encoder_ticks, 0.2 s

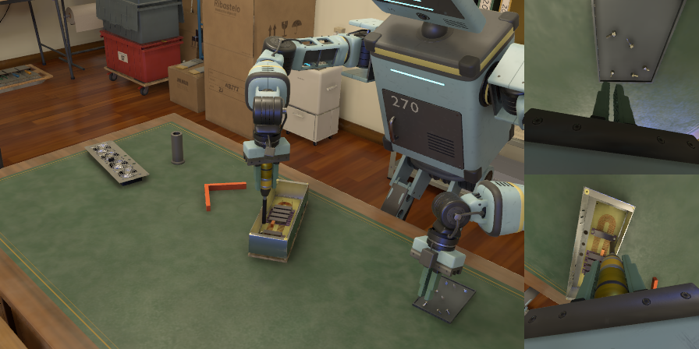R joints 120 18 -104 65 -80 81 -17, 617 -132 175, 0 0 -100, 89 -46 0, 32. L joints 77 54 -67 100 55 -76 38, 539 322 43, 27 3 -96, 12 99 7, 8. Torso joints 426. Base. Camera 1550 775 918, -62 -62 -48, -71 70 2
3417,2253,865,2785,1141,2975,1851,32,2926,2657,1289,3191,2674,1180,2477,8,426,0,0,2048

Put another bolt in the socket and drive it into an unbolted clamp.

3409,2261,868,2784,1138,2959,1842,0,2927,2657,1289,3191,2675,1179,2477,18,426,0,0,2048
